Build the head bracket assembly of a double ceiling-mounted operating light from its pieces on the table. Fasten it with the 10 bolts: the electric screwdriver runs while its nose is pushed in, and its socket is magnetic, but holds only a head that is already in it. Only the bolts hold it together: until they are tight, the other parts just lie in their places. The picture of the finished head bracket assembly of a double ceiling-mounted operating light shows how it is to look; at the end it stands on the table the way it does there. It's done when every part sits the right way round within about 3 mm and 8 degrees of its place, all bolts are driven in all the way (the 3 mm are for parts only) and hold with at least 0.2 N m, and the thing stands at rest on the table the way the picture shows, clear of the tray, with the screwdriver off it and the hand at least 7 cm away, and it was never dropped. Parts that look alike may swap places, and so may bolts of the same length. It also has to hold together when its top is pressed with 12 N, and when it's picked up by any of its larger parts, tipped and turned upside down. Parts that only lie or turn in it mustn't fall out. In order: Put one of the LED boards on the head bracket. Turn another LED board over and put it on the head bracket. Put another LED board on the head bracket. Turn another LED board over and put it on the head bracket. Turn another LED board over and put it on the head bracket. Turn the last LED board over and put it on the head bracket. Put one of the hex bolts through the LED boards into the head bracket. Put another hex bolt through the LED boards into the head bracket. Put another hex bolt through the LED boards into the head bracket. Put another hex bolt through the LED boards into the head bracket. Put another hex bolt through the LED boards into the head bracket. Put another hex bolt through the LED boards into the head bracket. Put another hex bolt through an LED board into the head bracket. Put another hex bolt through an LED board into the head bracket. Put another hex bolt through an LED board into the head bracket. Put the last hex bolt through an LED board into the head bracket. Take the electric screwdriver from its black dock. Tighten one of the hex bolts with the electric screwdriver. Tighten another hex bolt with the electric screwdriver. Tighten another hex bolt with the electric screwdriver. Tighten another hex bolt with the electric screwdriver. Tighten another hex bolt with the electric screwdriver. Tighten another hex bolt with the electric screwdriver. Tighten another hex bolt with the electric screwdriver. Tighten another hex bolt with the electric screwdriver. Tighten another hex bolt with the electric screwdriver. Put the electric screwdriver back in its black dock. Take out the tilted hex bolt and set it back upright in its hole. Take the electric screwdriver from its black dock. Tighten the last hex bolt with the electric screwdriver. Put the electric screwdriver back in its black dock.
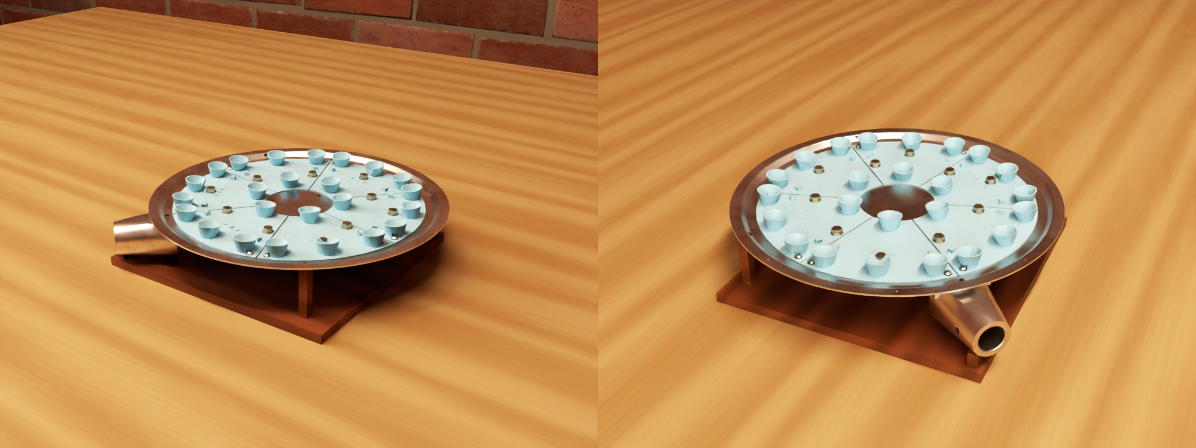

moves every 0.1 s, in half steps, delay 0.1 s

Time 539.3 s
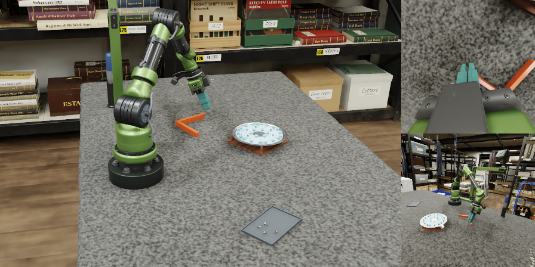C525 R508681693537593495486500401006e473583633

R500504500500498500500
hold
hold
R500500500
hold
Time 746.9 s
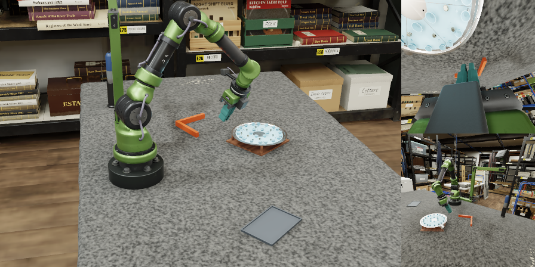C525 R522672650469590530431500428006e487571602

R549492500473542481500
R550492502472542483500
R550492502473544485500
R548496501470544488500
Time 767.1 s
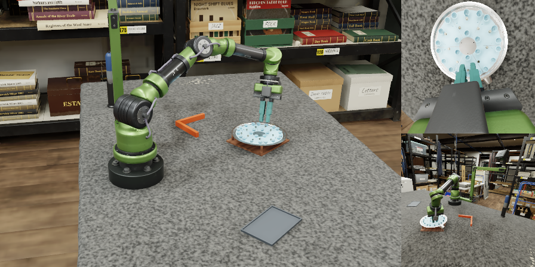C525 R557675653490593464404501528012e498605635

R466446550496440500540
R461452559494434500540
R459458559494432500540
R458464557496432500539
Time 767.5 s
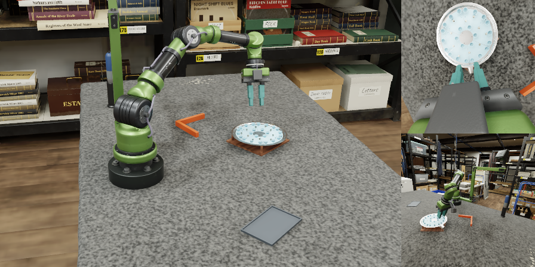C525 R550664664507592461401501484035e488597638

R458466556496432500500
R457468554495432498500e463456482
R452470553497432497500e477452468
R452470553497432497500e478456466
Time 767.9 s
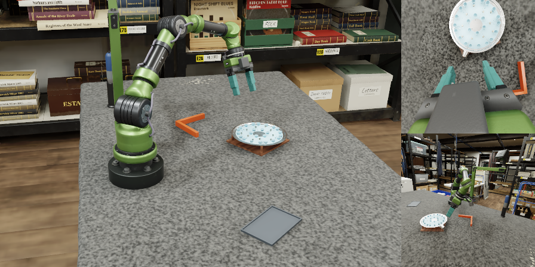C525 R540656676527590467422500437067e477589637

R450472554497432497500e481462469
R447474556499432496500
R443472553499432496500e483466468
R442474553498432494500
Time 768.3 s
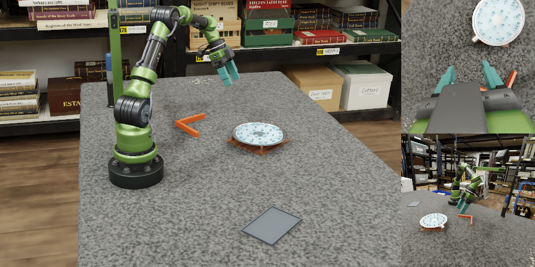C525 R529650688543589484464500407067e473580630

R445474552500432494500
R439476552500432496500
R434476550500434496500
R429478548500434496500
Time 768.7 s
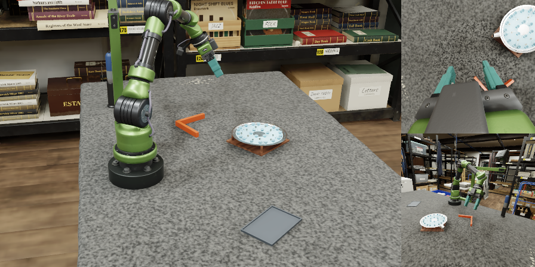C525 R516645699549587508515500401067e468574623

R428480546501432497500
R428478546503432497500
R425476545503432497500
R424476543503432497500
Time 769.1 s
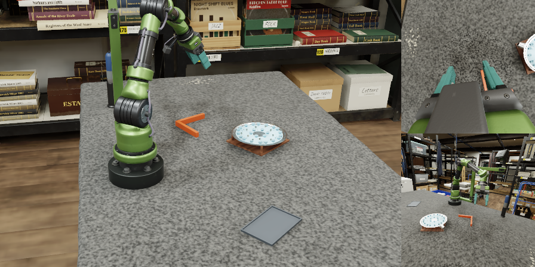C525 R500640710542585533562500422067e465569617

R423478539503432497500
R417480535504432499500
R414480532504432499500
R415478529506432498500
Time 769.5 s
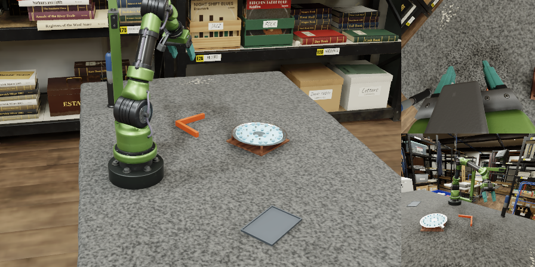C525 R482635718521583551593500463067e466567613

R413480526506432500500
R412482522504430500500
R409482519504430500500
R407482515504432500500
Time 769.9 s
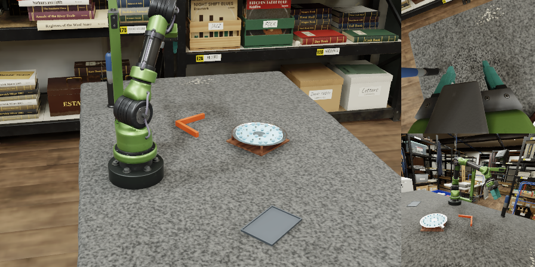C525 R463631723492581558599500514067e472569613

R407484511505432502500
R408486506505430502500
R409488504505430502500
R409492499503430503500
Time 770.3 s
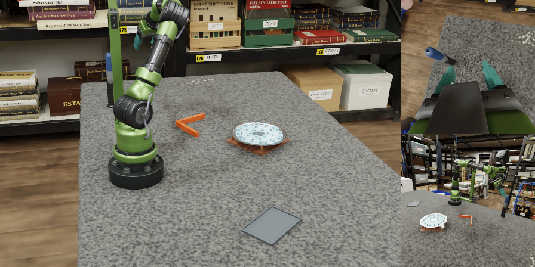C525 R443627725463579549579499561067e480575620

R410496495503432503500
R415504491503434503500
R422512488502438506500
R445520492501454504500
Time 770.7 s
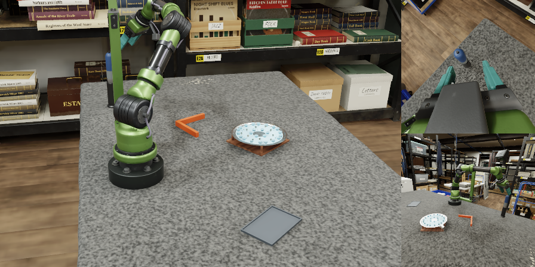C525 R424627724441577526540499592067e481586633

R468526495501474502500
R488522496500488500500
hold
hold
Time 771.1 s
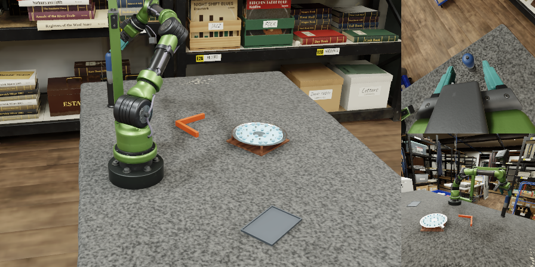C525 R418632723437576515522500598067e478593640

R501500502
hold
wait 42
R496504501
R488512503
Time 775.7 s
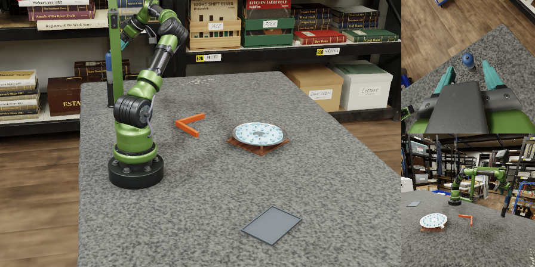C525 R418632723437576515522500597067e478593640

R478526504
R466540507
R461548509
R462546508
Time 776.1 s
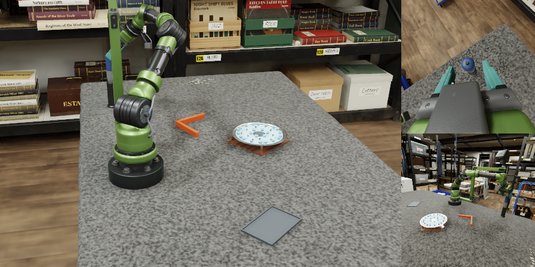C525 R412638724437576515522500597067e477595642

R467540509
R474530506
R483520505
R486516503
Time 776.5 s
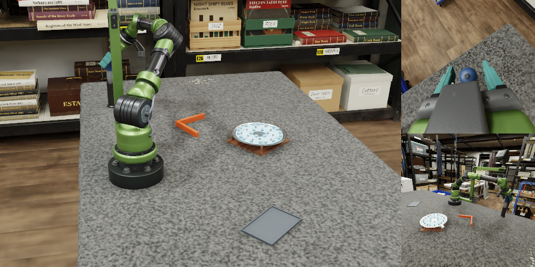C525 R405646726437576515522500597067e474599646

R488514503
R494508500
hold
hold
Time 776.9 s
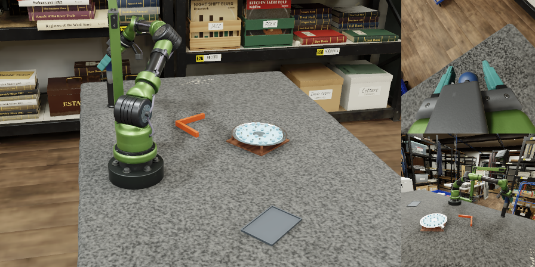C525 R404649726437576515522500597067e473600647

hold
Re495492498
hold
hold
hold
